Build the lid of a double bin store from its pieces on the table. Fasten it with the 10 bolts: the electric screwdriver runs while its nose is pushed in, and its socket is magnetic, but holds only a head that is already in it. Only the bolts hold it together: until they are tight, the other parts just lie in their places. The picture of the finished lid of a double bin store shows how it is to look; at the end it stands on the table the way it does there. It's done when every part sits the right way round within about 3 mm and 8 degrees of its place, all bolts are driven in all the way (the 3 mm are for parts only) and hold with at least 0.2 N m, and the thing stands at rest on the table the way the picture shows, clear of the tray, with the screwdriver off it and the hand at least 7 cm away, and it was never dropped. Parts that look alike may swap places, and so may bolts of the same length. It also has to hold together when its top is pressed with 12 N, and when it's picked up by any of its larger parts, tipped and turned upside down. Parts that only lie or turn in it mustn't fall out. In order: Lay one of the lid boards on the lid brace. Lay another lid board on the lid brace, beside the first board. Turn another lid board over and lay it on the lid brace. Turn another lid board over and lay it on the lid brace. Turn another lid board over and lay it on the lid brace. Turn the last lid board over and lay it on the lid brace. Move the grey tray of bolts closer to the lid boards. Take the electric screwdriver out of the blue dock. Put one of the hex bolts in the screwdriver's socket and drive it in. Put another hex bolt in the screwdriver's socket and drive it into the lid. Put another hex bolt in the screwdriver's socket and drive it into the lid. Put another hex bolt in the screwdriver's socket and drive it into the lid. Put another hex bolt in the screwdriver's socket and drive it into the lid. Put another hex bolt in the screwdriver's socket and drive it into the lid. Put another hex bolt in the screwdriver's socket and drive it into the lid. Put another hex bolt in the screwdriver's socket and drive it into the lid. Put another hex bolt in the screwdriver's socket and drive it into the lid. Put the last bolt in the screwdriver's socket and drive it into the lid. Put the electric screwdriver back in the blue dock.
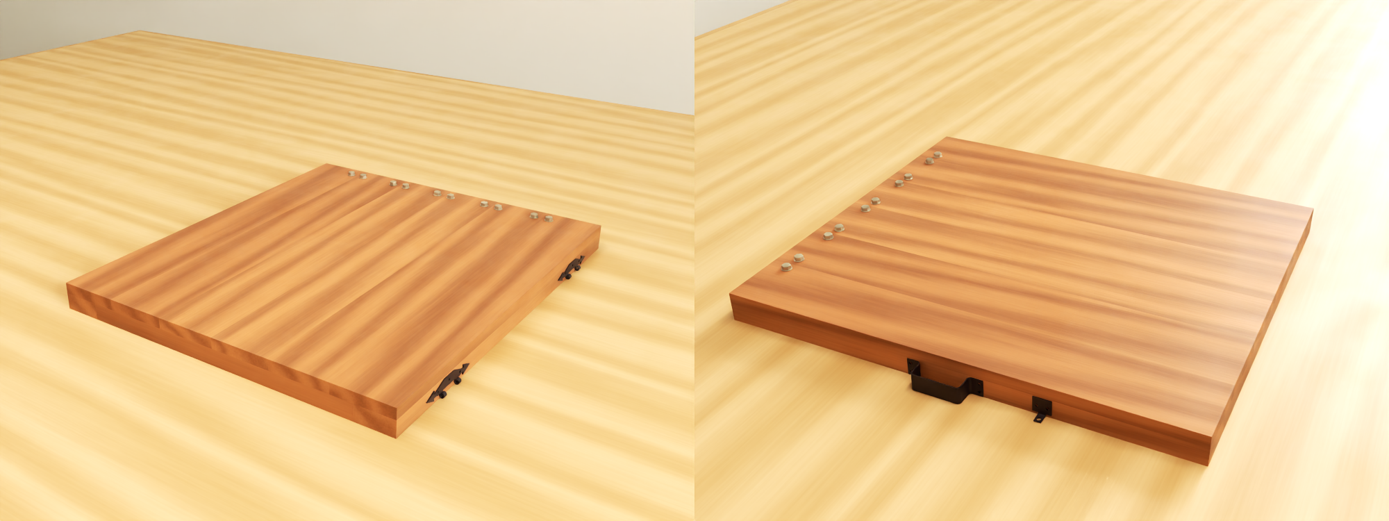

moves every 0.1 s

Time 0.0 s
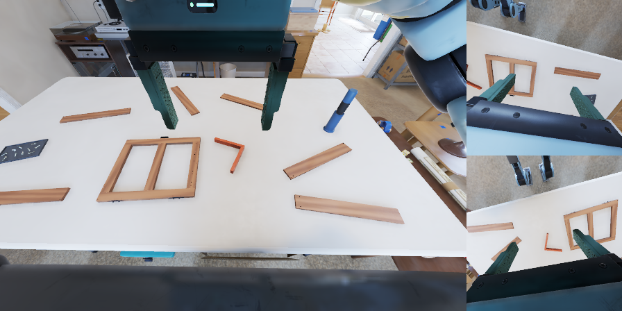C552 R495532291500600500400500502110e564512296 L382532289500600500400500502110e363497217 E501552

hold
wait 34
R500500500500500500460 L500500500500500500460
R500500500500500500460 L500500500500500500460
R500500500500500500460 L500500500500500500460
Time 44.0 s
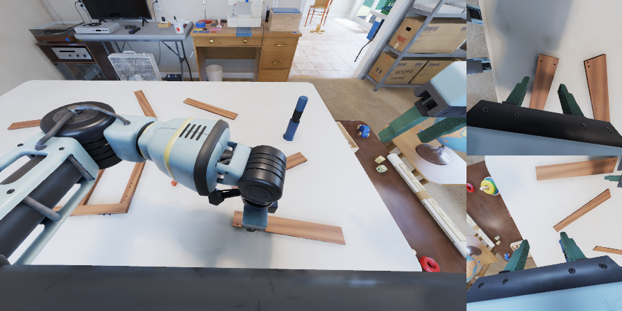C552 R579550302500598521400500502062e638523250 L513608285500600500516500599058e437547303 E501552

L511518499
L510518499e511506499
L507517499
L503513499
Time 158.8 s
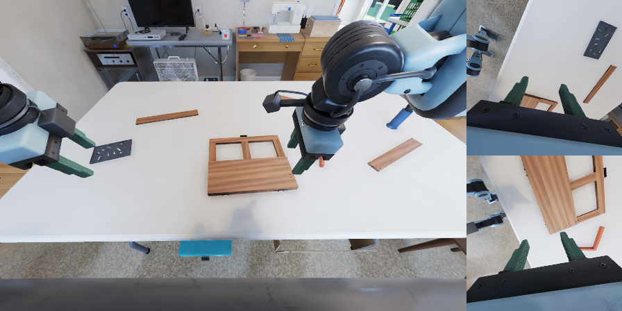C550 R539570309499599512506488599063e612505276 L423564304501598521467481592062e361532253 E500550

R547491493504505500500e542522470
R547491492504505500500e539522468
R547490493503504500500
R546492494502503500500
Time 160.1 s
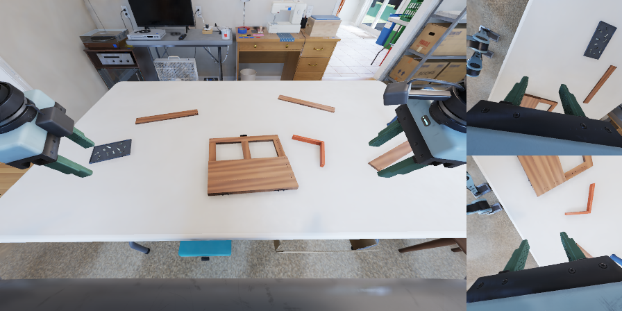C550 R577562303500598521517480596063e639522247 L423563304500598521467481592062e361532253 E500550

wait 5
B500499501
B500496505
B501491511
B501485517
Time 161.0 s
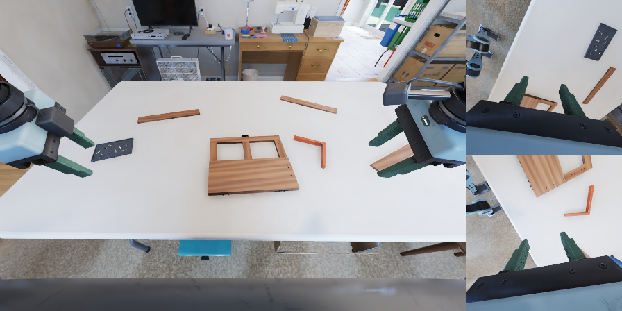C550 R577562303501598521517480596063e639522247 L423563304501598521467481592062e361532254 E500550

B501481521
B502477526
B502473531
L500500501 B502470535
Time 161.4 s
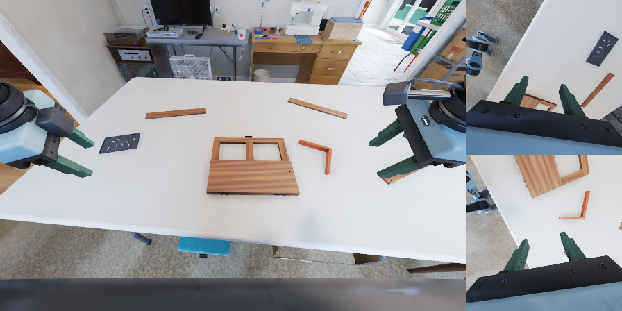C550 R577562303501598521517480596063e638522245 L423563304501598521467481592062e360532254 E500550

B503468537
B504466539
B503464541
B503464542
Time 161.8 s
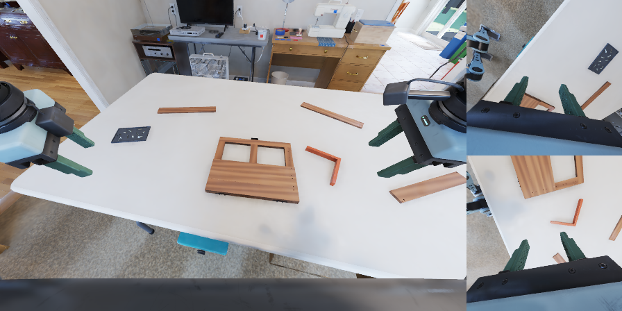C550 R577562303500598520517480596063e637522245 L423563304501598521467481592062e360532255 E500550

B503464542
B503464541
B503466539
B503468537
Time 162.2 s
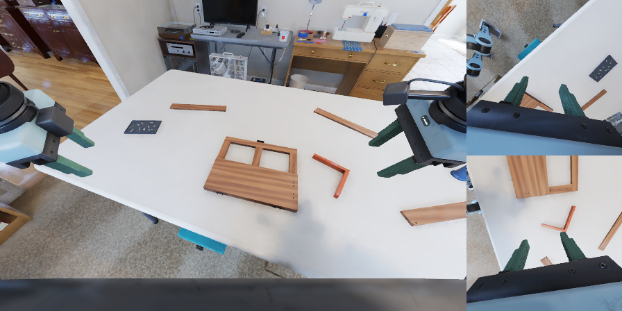C550 R577563303500598521517480596063e637522245 L423563304500598521467480592062e359532254 E500550

B503470534
B503473531
B502477527
B501482522
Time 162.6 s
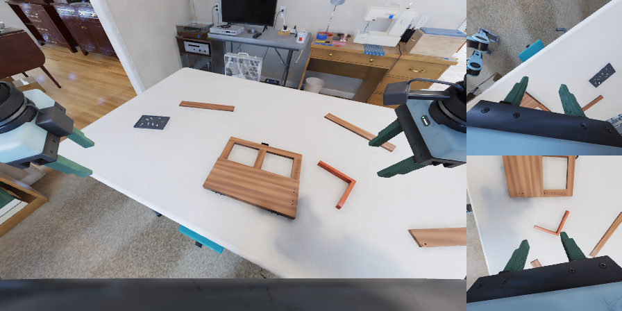C550 R577563303500598520517480597063e638522246 L423563304500598521467480592062e360532254 E500550

B501486516
B501490511
B500495506
B501496504
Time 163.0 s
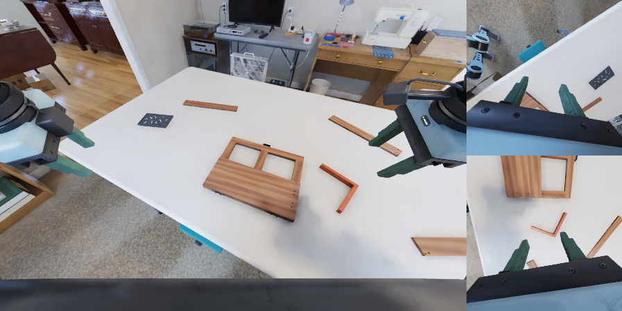C550 R577563303500598520517480596063e638522247 L423563304500598521467480592062e360532252 E500550

B506491506
B511483512
B513478516
B512478515
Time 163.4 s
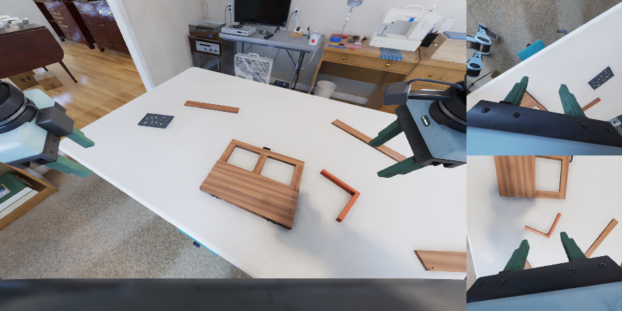C550 R577563303500598520517480596063e637522246 L423563304500598521467481592062e359532252 E500550

B509484511
hold
hold
hold
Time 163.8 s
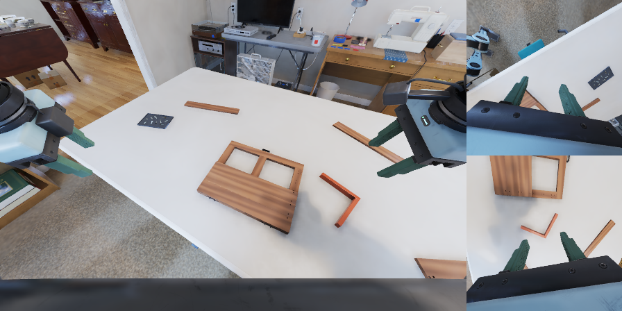C550 R577562303500598521517480596063e639522248 L423563304501598521467481592062e361532253 E500550

hold
hold
hold
hold
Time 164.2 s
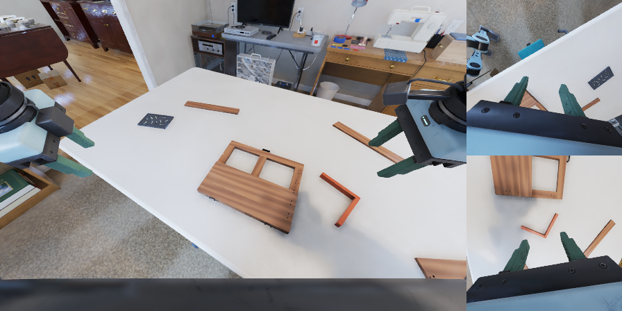C550 R577562303500598521517480596063e639522247 L423563304500598521467481592062e361532252 E500550

hold
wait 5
E499500
E484500
E457500
